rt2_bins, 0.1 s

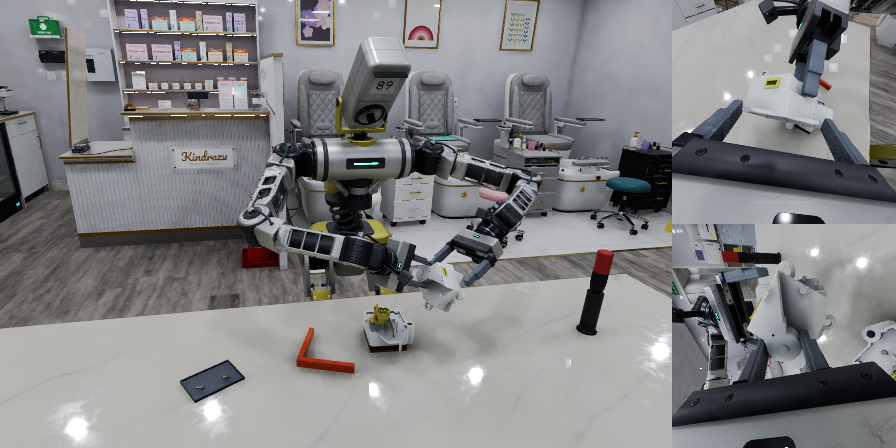R 471 54 189, -24 87 -43, 30 -36 -88, 42. L 476 115 192, 30 -81 -50, -95 -30 -8, 110. Base. Camera 1327 -342 645, -92 19 -34, 20 98 1

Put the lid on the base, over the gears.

0 128 128 128 128 128 128 179 127 129 129 128 128 128 0 128 128 128
